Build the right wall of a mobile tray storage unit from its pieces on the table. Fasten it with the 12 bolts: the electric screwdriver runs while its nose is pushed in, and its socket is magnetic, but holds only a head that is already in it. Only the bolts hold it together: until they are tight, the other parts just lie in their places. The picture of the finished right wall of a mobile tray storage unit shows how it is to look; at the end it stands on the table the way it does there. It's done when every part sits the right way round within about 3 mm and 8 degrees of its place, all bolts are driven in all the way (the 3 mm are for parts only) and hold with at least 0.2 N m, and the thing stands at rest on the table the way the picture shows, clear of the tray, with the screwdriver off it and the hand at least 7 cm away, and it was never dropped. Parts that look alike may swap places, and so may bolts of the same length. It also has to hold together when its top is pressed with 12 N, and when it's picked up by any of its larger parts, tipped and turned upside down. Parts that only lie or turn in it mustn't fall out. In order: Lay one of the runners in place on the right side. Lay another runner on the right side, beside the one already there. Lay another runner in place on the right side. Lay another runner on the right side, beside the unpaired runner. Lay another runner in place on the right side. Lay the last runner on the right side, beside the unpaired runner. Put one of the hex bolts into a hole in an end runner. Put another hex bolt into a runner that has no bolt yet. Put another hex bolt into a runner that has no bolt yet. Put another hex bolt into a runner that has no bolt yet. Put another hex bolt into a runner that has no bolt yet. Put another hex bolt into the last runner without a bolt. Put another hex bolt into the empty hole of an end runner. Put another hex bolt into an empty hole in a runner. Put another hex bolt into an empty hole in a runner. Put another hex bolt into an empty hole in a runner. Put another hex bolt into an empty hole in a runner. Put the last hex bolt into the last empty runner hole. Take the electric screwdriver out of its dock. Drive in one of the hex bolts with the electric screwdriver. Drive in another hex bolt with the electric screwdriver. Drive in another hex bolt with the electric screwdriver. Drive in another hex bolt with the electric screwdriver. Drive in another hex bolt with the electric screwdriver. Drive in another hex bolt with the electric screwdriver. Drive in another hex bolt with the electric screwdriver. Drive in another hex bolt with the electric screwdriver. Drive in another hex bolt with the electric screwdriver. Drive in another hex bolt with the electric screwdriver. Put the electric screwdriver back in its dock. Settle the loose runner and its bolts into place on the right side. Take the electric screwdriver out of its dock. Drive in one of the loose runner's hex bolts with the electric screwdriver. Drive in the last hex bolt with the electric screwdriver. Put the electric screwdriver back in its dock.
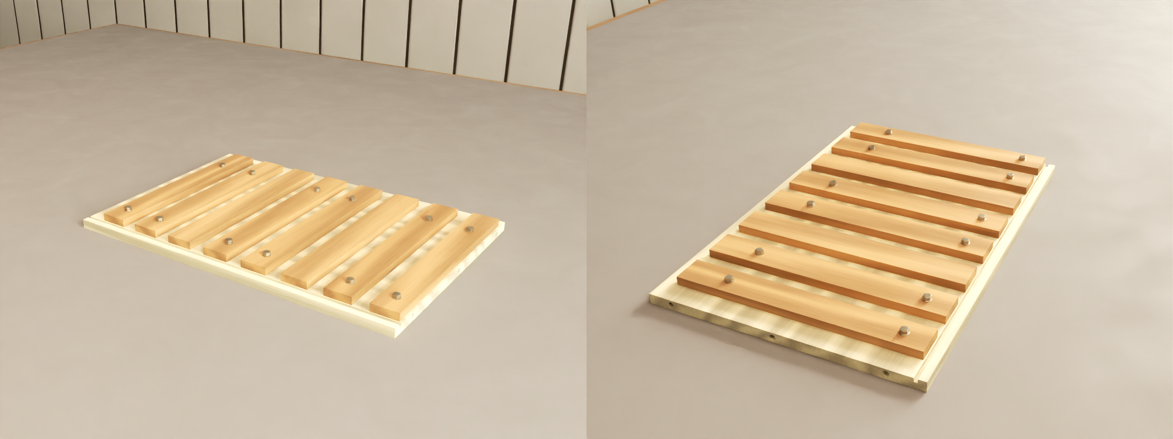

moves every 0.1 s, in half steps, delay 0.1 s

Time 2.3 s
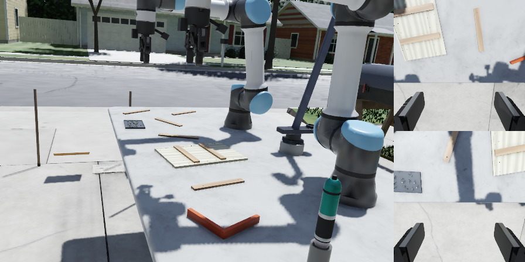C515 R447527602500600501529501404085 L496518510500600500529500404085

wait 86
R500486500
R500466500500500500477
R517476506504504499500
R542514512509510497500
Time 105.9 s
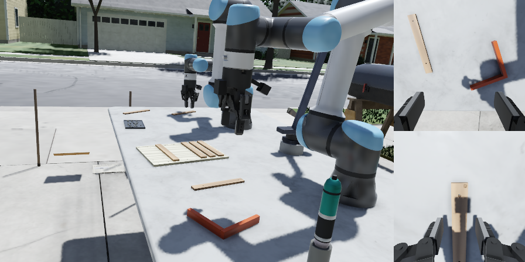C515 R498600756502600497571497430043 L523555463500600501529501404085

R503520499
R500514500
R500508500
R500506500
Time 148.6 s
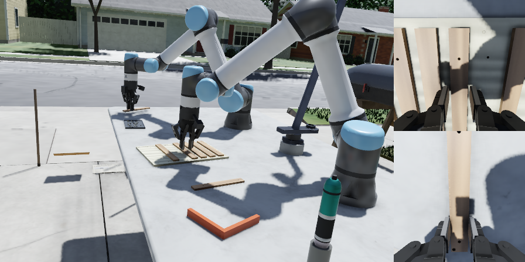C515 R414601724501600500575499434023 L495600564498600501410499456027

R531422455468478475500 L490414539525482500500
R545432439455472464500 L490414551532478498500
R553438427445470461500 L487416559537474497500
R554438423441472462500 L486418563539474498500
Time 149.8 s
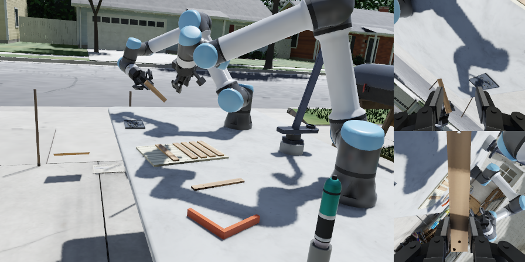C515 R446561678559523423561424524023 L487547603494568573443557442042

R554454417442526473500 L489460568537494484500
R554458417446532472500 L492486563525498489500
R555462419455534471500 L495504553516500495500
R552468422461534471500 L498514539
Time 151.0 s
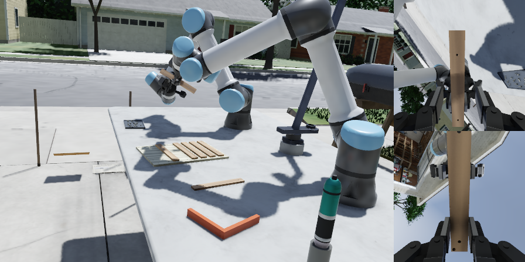C515 R471544640503450414548425546023 L485543622498550587451575456042

L500500500
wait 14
L501504511
L501510523498498499500
L501514530
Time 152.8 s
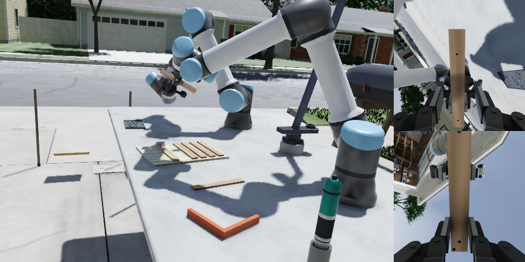C515 R472544640503450414548425545023 L485543623498550587451575456042

L502512528
L501510523
L499508516
L499506510
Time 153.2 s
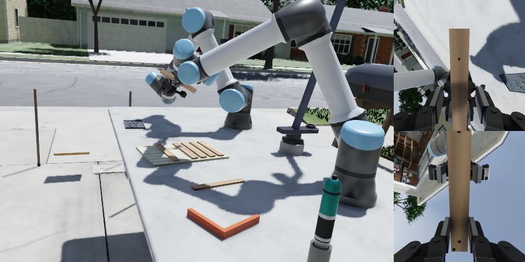C515 R472544640503450414548425545023 L485546629498551586452575455042

L502504507
L501502504
L501502504
hold
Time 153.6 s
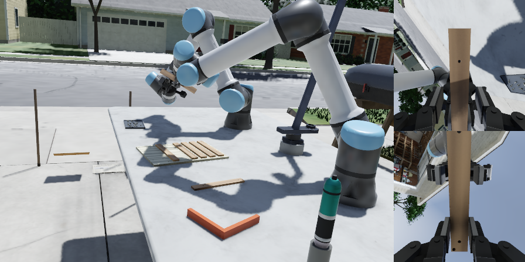C515 R472544640503450414548425545023 L485547631497550586452575455042

hold
L498500499500500500480
hold
L500500500
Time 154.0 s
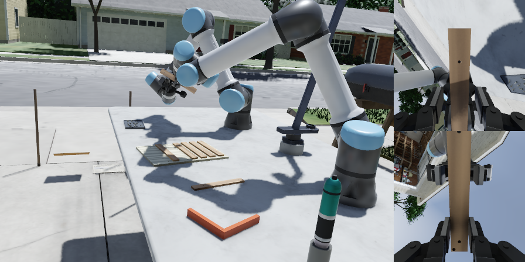C515 R472544640503450414548425545023 L485547631497550586452575455031

hold
hold
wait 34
R500500500500500500519
hold
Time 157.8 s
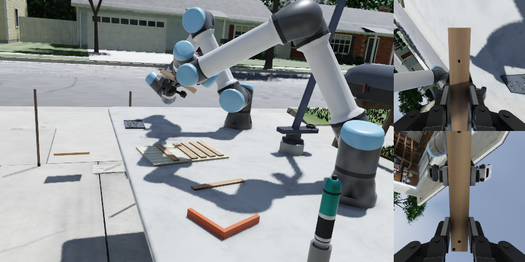C515 R472544640503450414548425545023 L485547631497550586452575455023

hold
hold
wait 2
R498502506
R500510521
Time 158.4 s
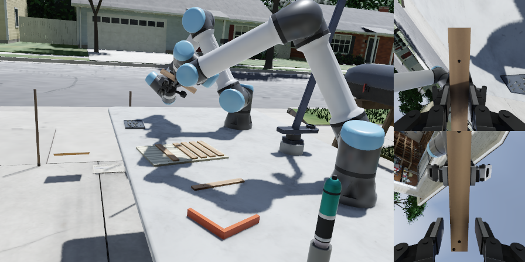C515 R472544640503450414548425545042 L485547631497550586452575455023

R499522542502496501540
R496530559508486502540
R494530563515472505540 L499496496
R494518553527456509521 L502486480
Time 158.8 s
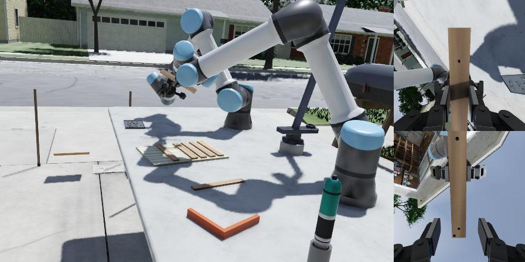C515 R471548648507452413546424546065 L485547631497550586452575455023

R493504535539446508500 L503480459497500501500
R492496525549446510500 L503486432487500506500
R490498524554452509500 L501502412477502512500
R491500522560458509500 L501526406465504516500
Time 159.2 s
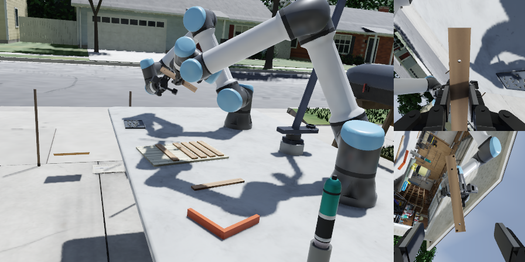C515 R470551657541477412535415539085 L485545622496553585450572452023

R491502522565466508500 L500550408457508518500
R491502522568474509500 L500560408452512518500
R490504524569482514500 L502566410453514516500
R490504524570490516500 L502568410451516514500
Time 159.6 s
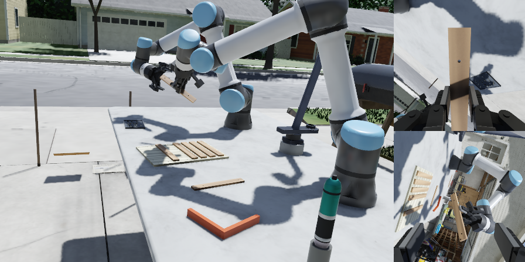C515 R467551663563518425534406505085 L486553602492574567439550438023

R488504524572498519500 L501570412453518510500
R486504523570506523500 L502572416454522506500
R486504523567512526500 L501574418455524504500
R488504524567518528500 L501576418455526502500
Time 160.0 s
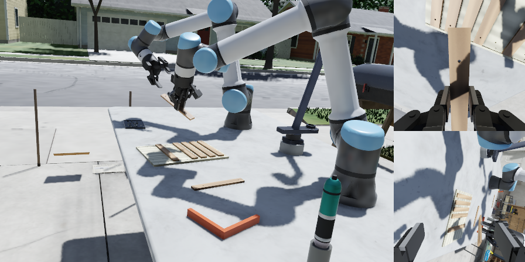C515 R465553668560560447545420460085 L486568583493591541427524436023

R486504523564524531500 L501576425460526502500
R484504522558528535500 L502574429463524498500
R487504521551532537500 L501570437465522497500
R488504519545532538500 L501564452472520497500
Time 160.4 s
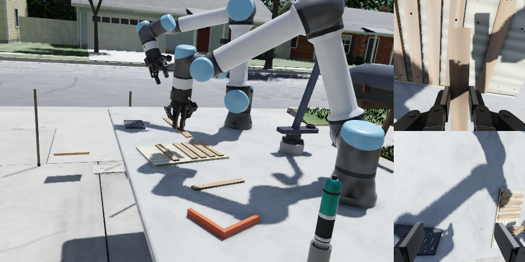C515 R462554673537589474548458423085 L487584567498599515415506447023

R490502518537528535500 L500556466482514498500
R492502512526524529500 L501546484490506499500
R493502510519520525500 L500536494
R496502507513514519500 L500526500
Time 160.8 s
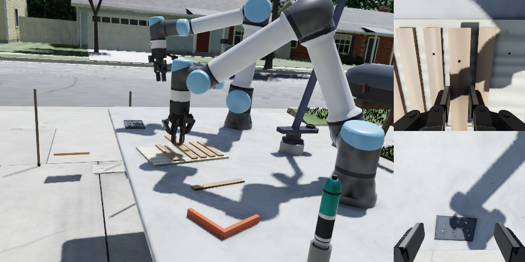C515 R459555677511599494535490407085 L487597559500600501410501456023

R499498504508510513500 L500518500
L500512500
R500500500 L500508500
L500504500
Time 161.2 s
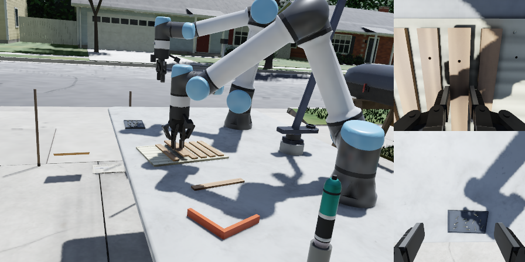C515 R459555678501600500528500404085 L487601559500600500410500456023

L500502500
L500502500
hold
hold
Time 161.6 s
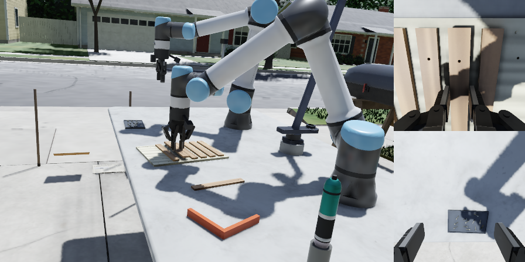C515 R459555678501600500528500404085 L487602559500600500410500456023

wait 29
L500504500
L500508500
L500508500
L500504500
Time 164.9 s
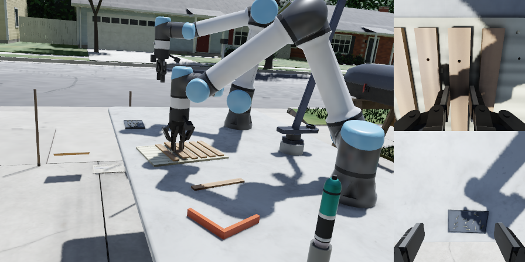C515 R459555678501600500528500404085 L487603559500600500410500456023

L500504500
L500504500
L500504500
hold
